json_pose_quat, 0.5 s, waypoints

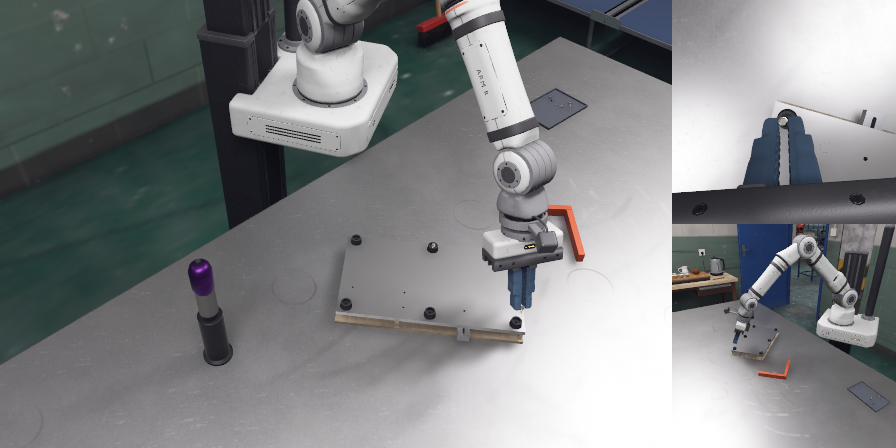R 530 -452 845, 20 -30 -93, -86 -51 -2, 6. Base. Camera 449 -1152 1651, -22 67 -71, 95 31 0
{"arm": {"position": [0.530, -0.452, 0.845], "rotation": [0.081, 0.854, -0.486, 0.164], "gripper": 0.006}, "base": [0.000, 0.000, 0.000]}

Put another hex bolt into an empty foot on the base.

{"arm": {"position": [0.530, -0.455, 0.837], "rotation": [0.082, 0.855, -0.484, 0.168]}}
